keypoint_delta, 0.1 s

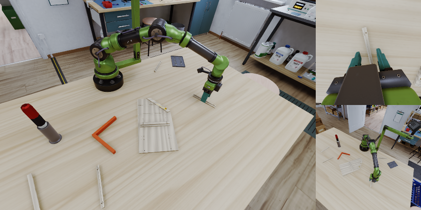R 314 548 570, 1 100 1, -62 1 -79, 48. Camera 584, 6 74 67, 100 -8 0

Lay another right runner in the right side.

R501512501481500475519500524
